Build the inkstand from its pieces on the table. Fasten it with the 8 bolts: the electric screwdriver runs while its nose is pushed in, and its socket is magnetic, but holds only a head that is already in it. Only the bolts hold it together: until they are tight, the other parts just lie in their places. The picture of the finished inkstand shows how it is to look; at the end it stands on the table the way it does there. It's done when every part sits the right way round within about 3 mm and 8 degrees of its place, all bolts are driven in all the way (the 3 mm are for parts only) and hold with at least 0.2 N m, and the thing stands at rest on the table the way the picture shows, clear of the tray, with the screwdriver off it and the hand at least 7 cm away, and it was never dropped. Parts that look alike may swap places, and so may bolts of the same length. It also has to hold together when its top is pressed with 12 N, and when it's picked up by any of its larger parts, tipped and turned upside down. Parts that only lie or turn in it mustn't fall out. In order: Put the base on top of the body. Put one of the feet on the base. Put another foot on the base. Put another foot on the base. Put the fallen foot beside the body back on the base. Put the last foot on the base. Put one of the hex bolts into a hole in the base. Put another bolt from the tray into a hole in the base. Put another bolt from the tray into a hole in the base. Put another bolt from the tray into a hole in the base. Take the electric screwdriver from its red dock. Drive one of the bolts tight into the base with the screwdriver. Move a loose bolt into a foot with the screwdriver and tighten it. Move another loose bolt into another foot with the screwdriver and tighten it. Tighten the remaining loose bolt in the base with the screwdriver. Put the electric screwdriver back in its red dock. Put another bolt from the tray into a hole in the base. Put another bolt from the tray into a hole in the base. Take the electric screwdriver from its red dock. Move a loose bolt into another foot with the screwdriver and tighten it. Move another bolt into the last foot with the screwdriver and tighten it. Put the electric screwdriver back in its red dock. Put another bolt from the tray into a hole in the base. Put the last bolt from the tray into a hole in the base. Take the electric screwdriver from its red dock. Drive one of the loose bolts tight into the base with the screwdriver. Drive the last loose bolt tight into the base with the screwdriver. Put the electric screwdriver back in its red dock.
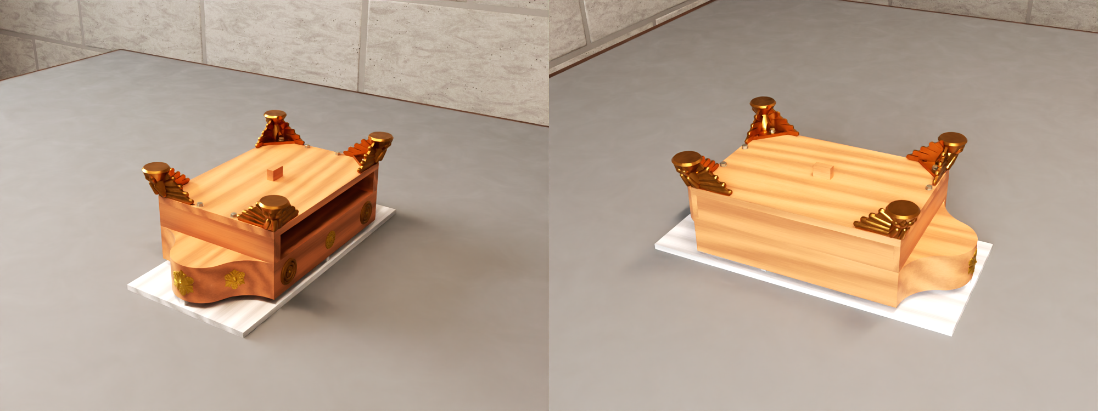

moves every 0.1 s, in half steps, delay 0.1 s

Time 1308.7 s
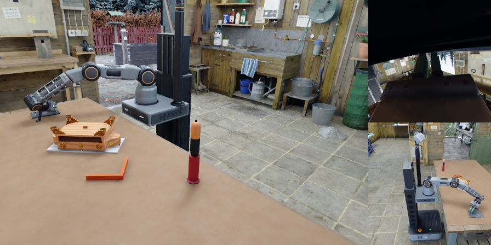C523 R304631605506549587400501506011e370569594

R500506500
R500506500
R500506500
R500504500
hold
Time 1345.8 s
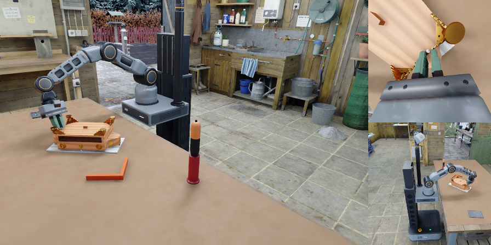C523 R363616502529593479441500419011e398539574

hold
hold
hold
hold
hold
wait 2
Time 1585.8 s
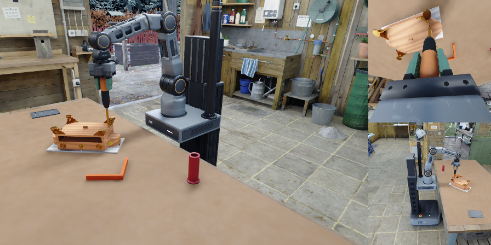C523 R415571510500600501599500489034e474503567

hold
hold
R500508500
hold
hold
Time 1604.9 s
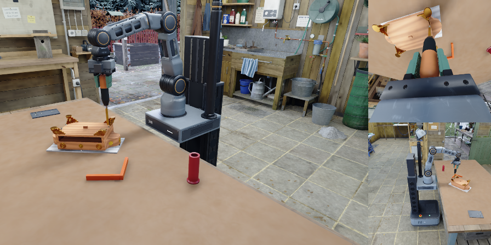C523 R415567508500600501600500495034e474503566

R501488468
R502498469500498500500
R500506477
R502512489500498500500
R501512498
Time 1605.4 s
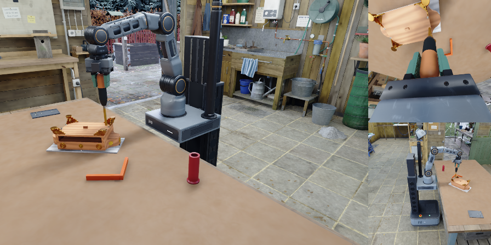C523 R415566501500600501600500497034e471504562

R500508500
hold
hold
hold
hold
hold
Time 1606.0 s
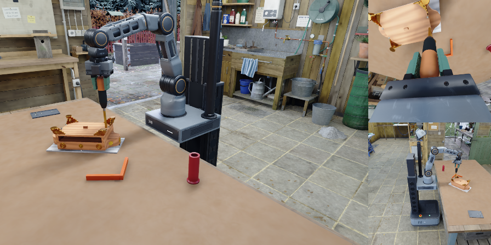C523 R415568500500600501600500498034e471504562

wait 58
R500500500
R501502498
R500504496
R500504496
R499502497
R501502498
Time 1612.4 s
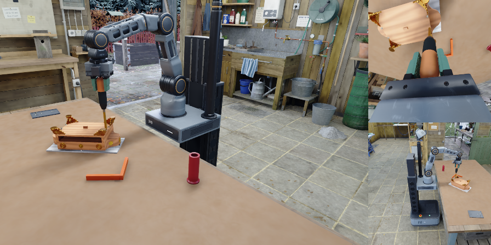C523 R415569500500600501600500498034e471505562

hold
R500500500
R499500502
R500500500
R500500500
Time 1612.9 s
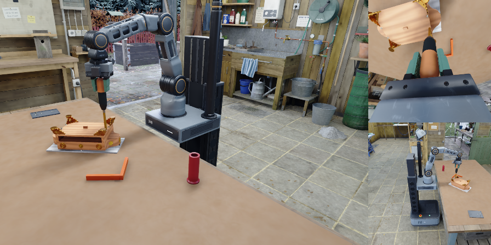C523 R415570500500600501600500498034e471505561

hold
hold
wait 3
R500498500500496500500
R500498500500478500500
R500500500500456500500
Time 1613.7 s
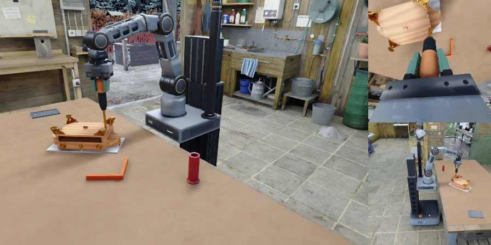C523 R415570499500600501600500504034e470505561

R500500500500428500500
R500502500500408500500
R500502500500400500500
R500502500500398500500
R500502500500398500500
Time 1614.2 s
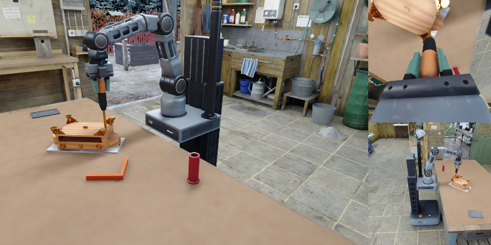C523 R415570499500600501568499573034e470505561

R500500500500396500500
R500500500500396500500
R501500498500398500500
R501500498500398500500
R500500500500398500500
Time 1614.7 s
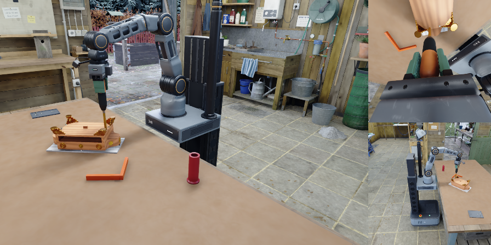C523 R415570499500600501483499598034e470505561

R502500501500396500500
R502500501500396500500
R500500500500396500500
R500500500501398498500
R500500500501398498500
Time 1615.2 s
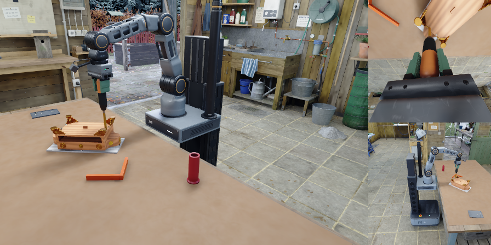C523 R415570499500600501411499545034e471505561

R502500501500396500500
R502500501500396500500
R500500500501398498500
R500500500501396498500
R499500502501398498500
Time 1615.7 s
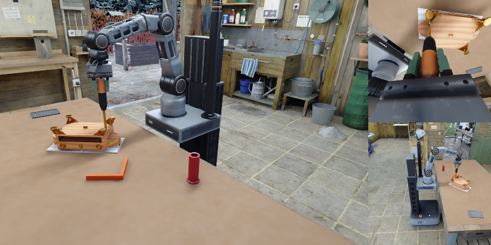C523 R415570499500600501410500456034e471505561

R501500503498396499500
R500500500501398498500
R500500500501396498500
R500500500500398500500
R501500503500398500500
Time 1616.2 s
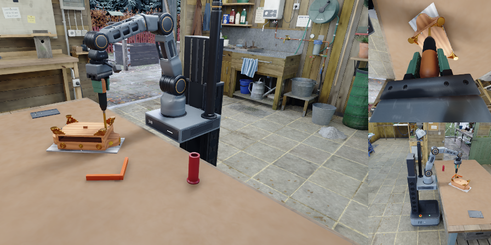C523 R415570500500600501482501402034e471505561

R500500500500412500500
R500500500501434498500
R500500500501460498500
hold
hold
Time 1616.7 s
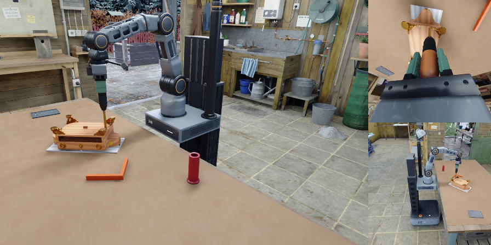C523 R415570500500600501532501405034e471505561

hold
hold
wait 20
R500496500
R500490500
R500482500
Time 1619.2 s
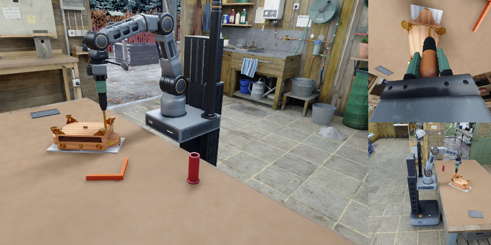C523 R415570499500600501532501405034e471505561

R499474497
R493474489500504500500
R487480478500506500500
R484490472500506500500
R485498470500506500500
